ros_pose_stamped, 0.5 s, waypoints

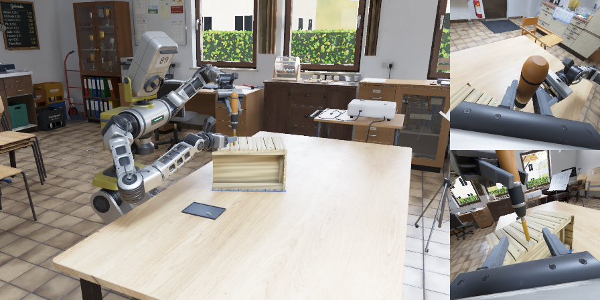R 418 3 253, 33 94 -11, 94 -33 -1, 69. L 442 50 355, 43 -74 -51, -87 -50 0, 30. Base. Camera 846 -1460 662, -27 92 -29, 96 28 0
right_pose: {position: {x: 0.4183, y: 0.0034, z: 0.2531}, orientation: {x: -0.610, y: -0.429, z: -0.543, w: 0.387}}
right_gripper: {position: 0.0695}
left_pose: {position: {x: 0.4415, y: 0.0495, z: 0.3550}, orientation: {x: 0.754, y: -0.434, z: 0.427, w: 0.247}}
left_gripper: {position: 0.0296}
base: {forward: 0.0000, left: 0.0000, turn_left: 0.000}

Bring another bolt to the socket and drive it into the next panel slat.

right_pose: {position: {x: 0.4181, y: 0.0034, z: 0.2532}, orientation: {x: -0.610, y: -0.429, z: -0.542, w: 0.387}}
left_pose: {position: {x: 0.4419, y: 0.0508, z: 0.3512}, orientation: {x: 0.753, y: -0.434, z: 0.428, w: 0.247}}
left_gripper: {position: 0.0004}
base: {forward: -0.0001, left: 0.0001, turn_left: 0.000}
